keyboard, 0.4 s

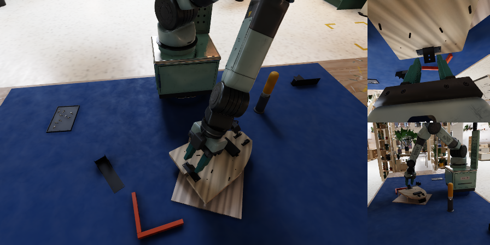R 39 518 295, -32 92 -22, 59 1 -81, 42. Camera 633, 1 75 66, 100 -2 0

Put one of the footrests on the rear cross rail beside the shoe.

> a66 r26 s8 i11 q21 l6 z5
